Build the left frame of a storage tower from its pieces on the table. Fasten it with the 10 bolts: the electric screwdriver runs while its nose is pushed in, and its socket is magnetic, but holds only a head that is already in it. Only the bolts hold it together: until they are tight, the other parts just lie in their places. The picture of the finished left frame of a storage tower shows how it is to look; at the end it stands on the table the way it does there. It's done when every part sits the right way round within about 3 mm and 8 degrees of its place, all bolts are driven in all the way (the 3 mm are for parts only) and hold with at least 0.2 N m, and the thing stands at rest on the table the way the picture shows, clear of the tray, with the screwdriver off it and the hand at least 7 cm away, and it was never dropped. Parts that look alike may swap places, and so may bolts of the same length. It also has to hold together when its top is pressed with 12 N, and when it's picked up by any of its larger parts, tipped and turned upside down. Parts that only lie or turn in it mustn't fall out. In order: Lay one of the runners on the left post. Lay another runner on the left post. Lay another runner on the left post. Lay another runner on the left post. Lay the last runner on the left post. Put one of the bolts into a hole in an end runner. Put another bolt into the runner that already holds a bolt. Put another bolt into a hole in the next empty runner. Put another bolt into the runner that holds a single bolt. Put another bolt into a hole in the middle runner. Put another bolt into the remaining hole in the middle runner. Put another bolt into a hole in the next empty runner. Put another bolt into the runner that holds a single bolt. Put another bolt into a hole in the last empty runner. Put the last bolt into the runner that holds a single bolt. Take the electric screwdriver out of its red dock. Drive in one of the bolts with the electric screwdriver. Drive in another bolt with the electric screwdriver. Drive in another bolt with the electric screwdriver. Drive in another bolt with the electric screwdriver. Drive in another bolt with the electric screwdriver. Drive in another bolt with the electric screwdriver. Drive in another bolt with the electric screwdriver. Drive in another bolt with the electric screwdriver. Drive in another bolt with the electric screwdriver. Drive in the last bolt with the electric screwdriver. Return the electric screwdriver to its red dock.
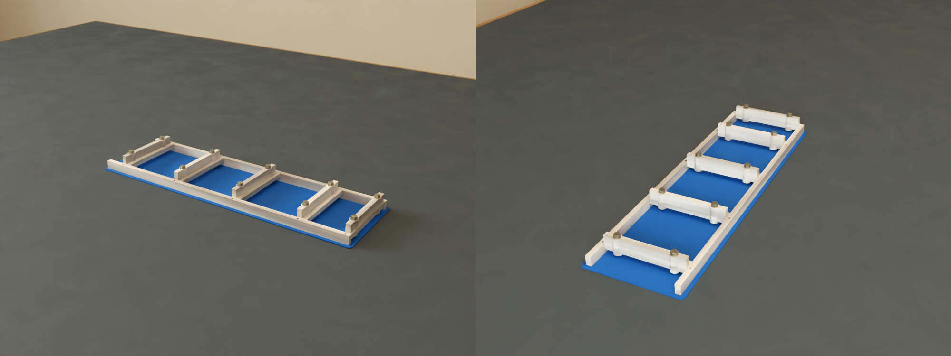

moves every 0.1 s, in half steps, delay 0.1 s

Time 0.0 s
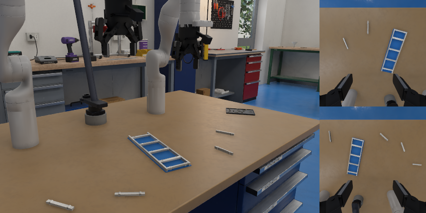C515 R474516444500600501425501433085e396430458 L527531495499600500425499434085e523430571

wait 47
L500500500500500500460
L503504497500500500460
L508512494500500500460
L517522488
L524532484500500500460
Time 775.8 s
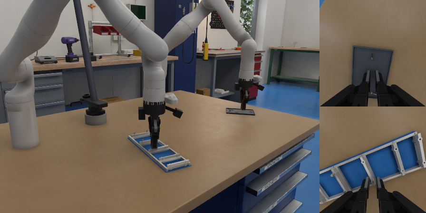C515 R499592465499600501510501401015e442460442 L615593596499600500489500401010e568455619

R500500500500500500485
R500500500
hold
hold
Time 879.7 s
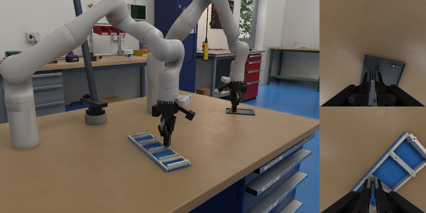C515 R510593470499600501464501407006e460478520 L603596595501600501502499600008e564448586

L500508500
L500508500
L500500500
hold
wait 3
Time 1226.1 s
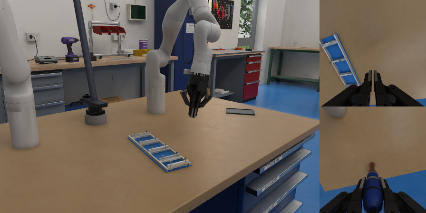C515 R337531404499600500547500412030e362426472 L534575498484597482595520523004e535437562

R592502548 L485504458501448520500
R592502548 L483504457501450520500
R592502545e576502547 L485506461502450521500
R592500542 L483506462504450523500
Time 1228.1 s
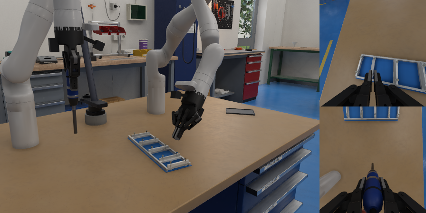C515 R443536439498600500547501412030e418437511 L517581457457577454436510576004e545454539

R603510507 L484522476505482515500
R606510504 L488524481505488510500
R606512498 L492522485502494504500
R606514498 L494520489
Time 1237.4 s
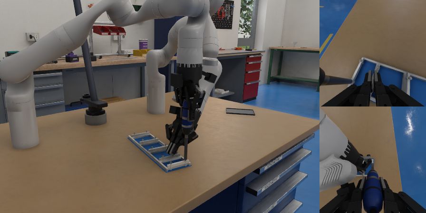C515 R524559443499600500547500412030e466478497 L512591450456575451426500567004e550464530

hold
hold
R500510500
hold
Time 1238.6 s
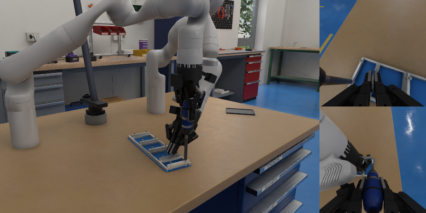C515 R524560443499600500547501412030e466478497 L512591450456575451426500567004e550464530

R500512500
R499512501
hold
hold
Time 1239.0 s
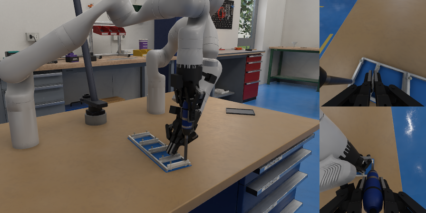C515 R524560443499600500547500412030e466479497 L512591450456575451426500567004e550464530

hold
hold
R500510500
R500512500
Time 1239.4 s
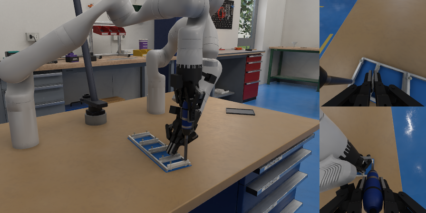C515 R524560443499600500547500412030e466478498 L512591450456575451426500567004e550464530

hold
hold
hold
hold
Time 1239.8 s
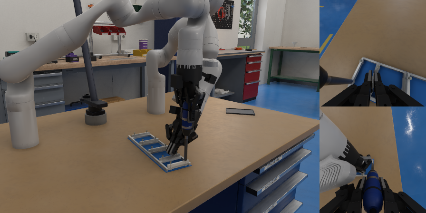C515 R524560443499600500547500412030e466479497 L512591450456575451426500567004e550464530

hold
hold
hold
R499512501
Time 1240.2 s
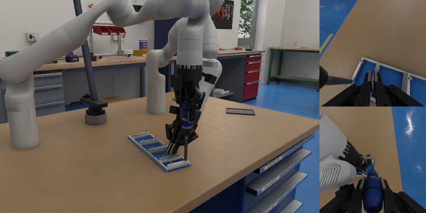C515 R524560443499600500547500412030e466479498 L512591450456575451426500567004e550464530

hold
hold
R500510500
hold
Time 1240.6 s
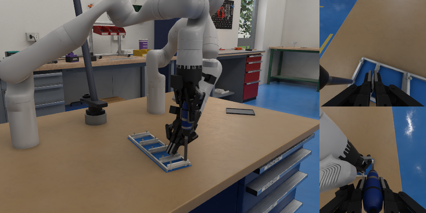C515 R524561443499600500548500412030e466479498 L512591450456575451426500567004e550464530

hold
R500512500
hold
hold
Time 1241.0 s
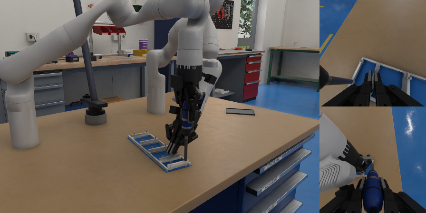C515 R524561443499600500547500412030e467479498 L512591450456575451426500567004e550464530

hold
hold
hold
hold
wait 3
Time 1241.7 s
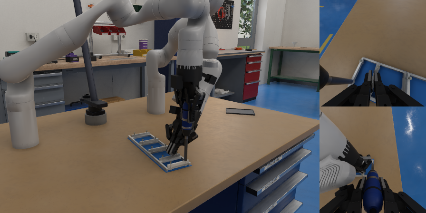C515 R524561443499600500547501412030e467479497 L512591450456575451426500567004e550464530

hold
hold
hold
hold
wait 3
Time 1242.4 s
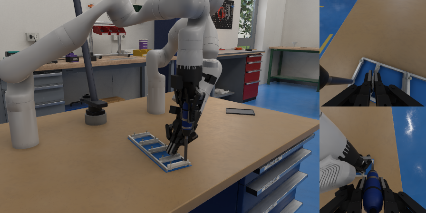C515 R524561443499600500547501412030e467479497 L512591450456575451426500567004e550464530

hold
hold
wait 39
L500504500
L500508500
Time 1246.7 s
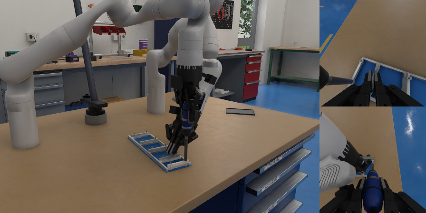C515 R524561443499600500547501412030e467479497 L512591450456575451426500567004e550464530

L501510501
R499508501 L501508499
R499500501 L500510500
R497492500
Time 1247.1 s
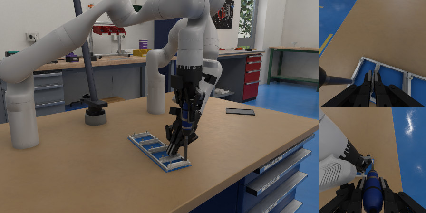C515 R524561443499600500547500412030e467479498 L512592450456575451426500567004e551465530

R499484499
R497474497 L500508500
R488468492 L500500500
R477478484 L497494503
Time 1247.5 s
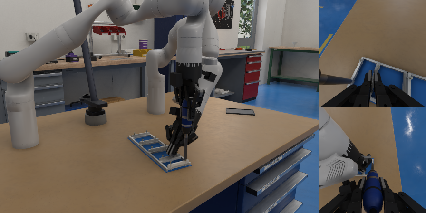C515 R524558443499600500547500412030e466477497 L512592450455575451426500567004e551465530

R464490480 L492490509500500500500
R460494479 L486488512
R461500480e492490506 L492498509
R467504483 L496504504
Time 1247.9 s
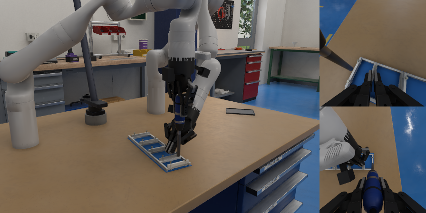C515 R517555439499600500547500412030e463473497 L510591452455575451426500567004e550463532

R480504489
R490504496
hold
hold
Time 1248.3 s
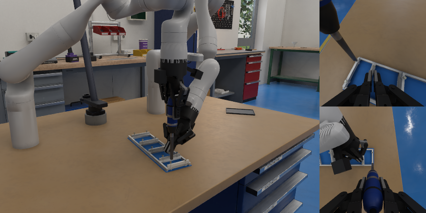C515 R512556437499600500547500412030e462472498 L510591453455575451426500567004e551464532

hold
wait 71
R501500499
R500502497
R500506497
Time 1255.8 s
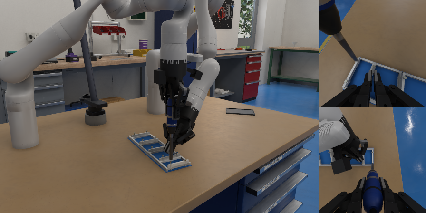C515 R512556437499600500547500412030e462472498 L510591453455575451426500567004e551464532

R500508500
R500508500
R500506500
R500508500
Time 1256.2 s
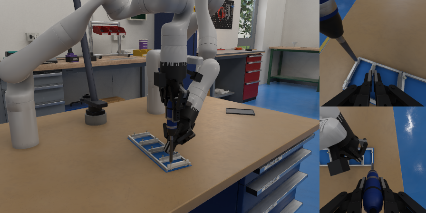C515 R512558436499600500547501412030e463473498 L510591453455575451426500567004e551464532

R499512501
R499516501
R500514503
hold
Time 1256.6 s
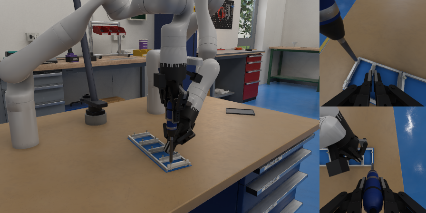C515 R512559436499600500547500412030e463473498 L510591453455575451426500567004e551464532

hold
R501512501
hold
hold
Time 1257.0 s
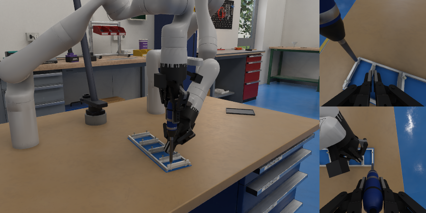C515 R512559437499600500547501412030e463473498 L510591453455575451426500567004e551464532

R500510500
hold
hold
hold
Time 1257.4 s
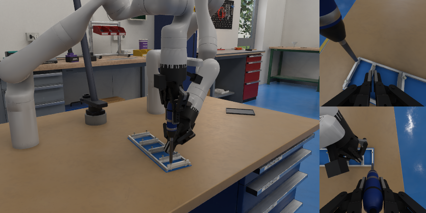C515 R512559437499600500547501412030e463473498 L510591453455575451426500567004e551464532

hold
hold
hold
hold
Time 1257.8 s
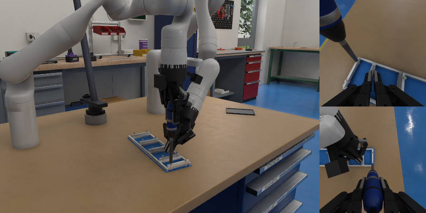C515 R512559437499600500547501412030e463473498 L510591453455575451426500567004e551464532

hold
hold
hold
hold
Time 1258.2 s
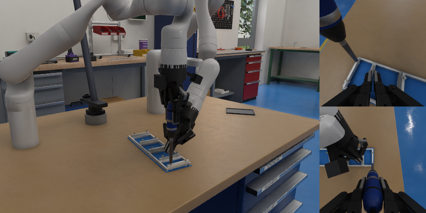C515 R512559437499600500547501412030e463473498 L510591453455575451426500567004e551464532

hold
hold
R500510500
hold
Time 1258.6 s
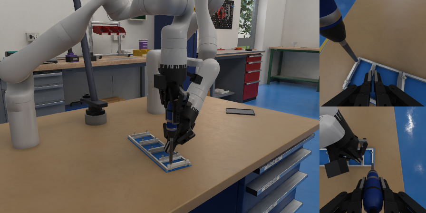C515 R512559437499600500547501412030e463473498 L510591453455575451426500567004e551464532

hold
hold
R500510500
hold
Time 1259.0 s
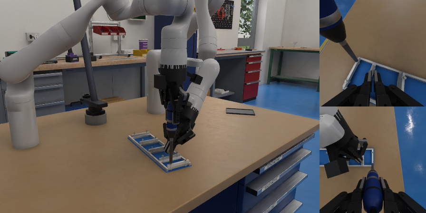C515 R512560437499600500547501412030e463473498 L510591453455575451426500567004e551464532

R500510500
hold
R500510500
hold
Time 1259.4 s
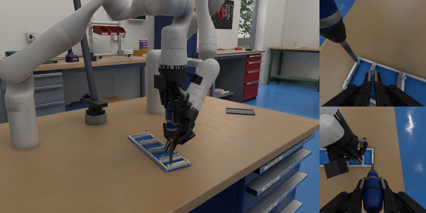C515 R512560437499600500547501412030e463473498 L510591453455575451426500567004e551464532

R500512500
hold
hold
hold
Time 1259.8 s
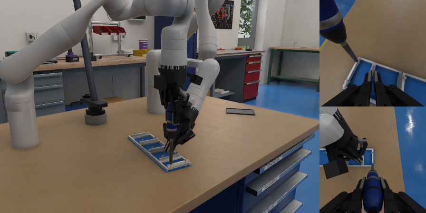C515 R512560437499600500547501412030e463473498 L510591453455575451426500567004e551464532

hold
hold
R500512500
hold
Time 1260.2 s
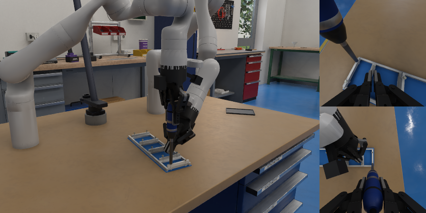C515 R512560437499600500547501412030e463473498 L510591453455575451426500567004e551464532

hold
hold
hold
hold
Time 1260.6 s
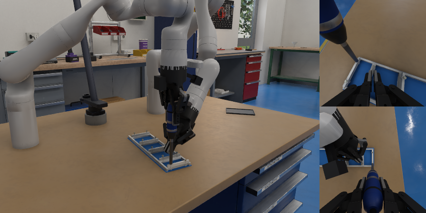C515 R512560437499600500547501412030e463474498 L510591453455575451426500567004e551464532

R500512500
hold
hold
hold
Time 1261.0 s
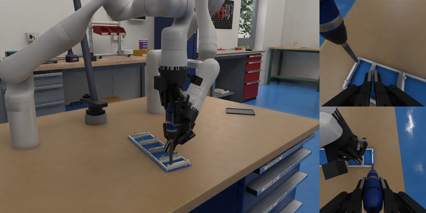C515 R512561437499600500547501412030e463474498 L510591453455575451426500567004e551464532

hold
hold
hold
R500512500
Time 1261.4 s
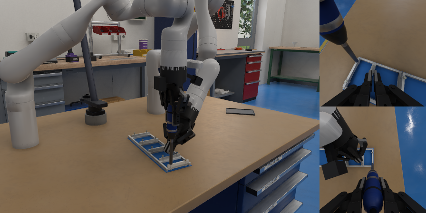C515 R512561437499600500547501412030e463474498 L510591453455575451426500567004e551464532

R500512500
hold
hold
R500512500
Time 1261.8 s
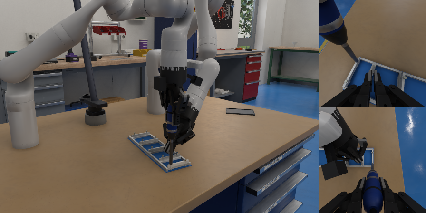C515 R512561437499600500547501412030e463474498 L510591453455575451426500567004e551464532

hold
hold
hold
hold
hold
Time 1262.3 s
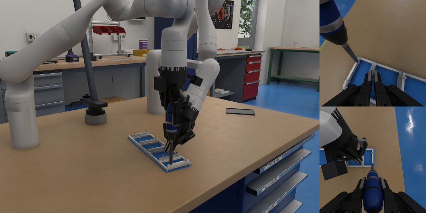C515 R512561437499600500547501412030e463474498 L510591453455575451426500567004e551464532

hold
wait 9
L500502500
L499506499
L499510499
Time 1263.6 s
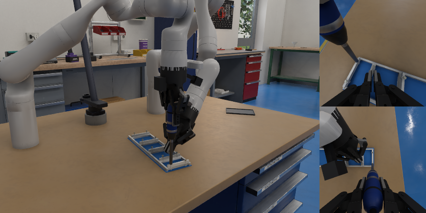C515 R512561437499600500547501412030e463474498 L510591453455575451426500567004e551464532

R500510500 L500510500
R500506500 L501510501
R500496500 L501512501
R499486501
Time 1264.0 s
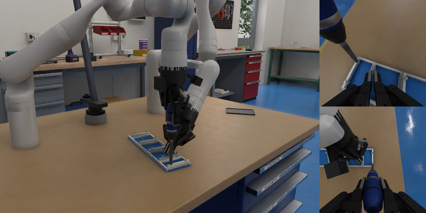C515 R512561437499600500547501412030e463474498 L510592452455575451426500567004e552465531

R497478503
R496466510 L500510503
R488472524 L500506503
R479488540e483486539 L499498504
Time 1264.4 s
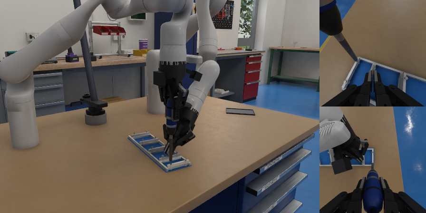C515 R512556437499600500547500412030e462471499 L510592452455575450426500567004e552465531

R474498545 L495492514501504499500
R477500542 L487486526500508500500
R485502527 L480488533500510500500
R493504513 L479498543501512501500
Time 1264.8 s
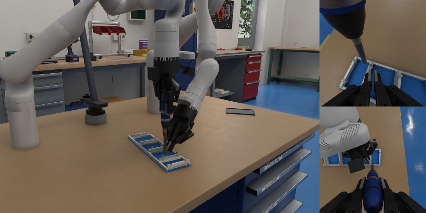C515 R507555446499600500547500412030e457468507 L508591455454575452428500569004e551463533

R497504503 L476500546500514500500
L477500547500514500500
L476500540500514500500
L483504533500510500500
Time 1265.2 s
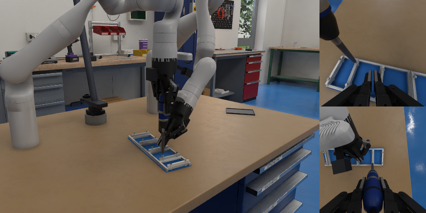C515 R506556448499600500547500412030e457468509 L503590465450575457435500576004e552461535

L488506522500506500500
L493506510
L497504503
hold
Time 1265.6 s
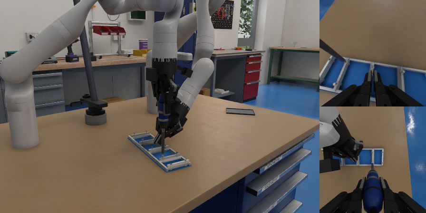C515 R506556448499600500547500412030e457468509 L501591469448575459439501579004e553461537

hold
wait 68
R500500500
R499502501
R499504501
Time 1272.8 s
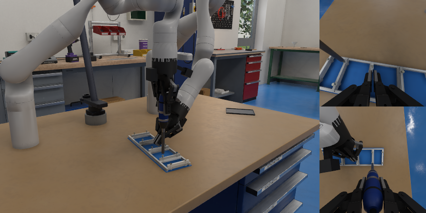C515 R506556448499600500547500412030e457468509 L501591470448575459439500579004e553462536

R499506501
R500506500
R500506500
R500506500
